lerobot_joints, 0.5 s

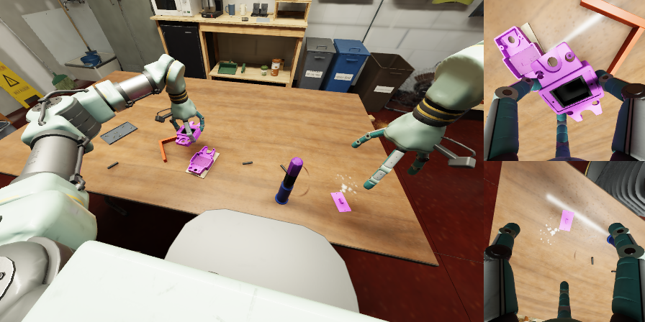R joints 109 56 -96 113 -115 116 109, 436 -283 208, -1 1 -100, 0 100 1, 142, tips 0 -82 147, 71 41 147, -71 41 147. L joints 84 48 -80 83 -132 115 83, 555 332 103, 0 -2 -100, 6 100 -2, 78, tips 0 59 146, 33 -26 146, -32 -25 146. Torso joints 280. Base. Camera 101 16 549, 61 14 -78, 22 -98 0
{"right_j1.pos": 109.2, "right_j2.pos": 55.8, "right_j3.pos": -96.3, "right_j4.pos": 113.3, "right_j5.pos": -114.7, "right_j6.pos": 115.9, "right_j7.pos": 109.0, "right_grip.pos": 100, "right_thumb_x.pos": 0.0, "right_thumb_y.pos": -81.8, "right_thumb_z.pos": 146.7, "right_index_x.pos": 70.7, "right_index_y.pos": 40.7, "right_index_z.pos": 146.7, "right_middle_x.pos": -70.8, "right_middle_y.pos": 40.7, "right_middle_z.pos": 146.7, "left_j1.pos": 84.0, "left_j2.pos": 48.3, "left_j3.pos": -80.3, "left_j4.pos": 83.4, "left_j5.pos": -131.7, "left_j6.pos": 114.7, "left_j7.pos": 82.9, "left_grip.pos": 55, "left_thumb_x.pos": 0.0, "left_thumb_y.pos": 58.6, "left_thumb_z.pos": 146.3, "left_index_x.pos": 32.9, "left_index_y.pos": -25.7, "left_index_z.pos": 146.5, "left_middle_x.pos": -32.4, "left_middle_y.pos": -25.0, "left_middle_z.pos": 146.4, "t1.pos": 279.5, "forward.pos": 0.0, "left.pos": 0.0, "turn_left.pos": 0.0}

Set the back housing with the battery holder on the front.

{"right_j1.pos": 108.6, "right_j2.pos": 61.3, "right_j3.pos": -98.6, "right_j4.pos": 112.8, "right_j5.pos": -117.0, "right_j6.pos": 115.0, "right_j7.pos": 103.3, "right_grip.pos": 100, "right_thumb_x.pos": 0.0, "right_thumb_y.pos": -81.8, "right_thumb_z.pos": 146.7, "right_index_x.pos": 70.7, "right_index_y.pos": 40.7, "right_index_z.pos": 146.7, "right_middle_x.pos": -70.7, "right_middle_y.pos": 40.7, "right_middle_z.pos": 146.8, "left_j1.pos": 84.1, "left_j2.pos": 47.7, "left_j3.pos": -80.9, "left_j4.pos": 84.7, "left_j5.pos": -131.3, "left_j6.pos": 114.1, "left_j7.pos": 79.5, "left_grip.pos": 44, "left_thumb_x.pos": -2.0, "left_thumb_y.pos": 44.6, "left_thumb_z.pos": 146.3, "left_index_x.pos": 7.7, "left_index_y.pos": -13.4, "left_index_z.pos": 137.5, "left_middle_x.pos": -7.7, "left_middle_y.pos": -15.6, "left_middle_z.pos": 138.4, "t1.pos": 279.6, "forward.pos": 0.0, "left.pos": 0.1, "turn_left.pos": 0.0}
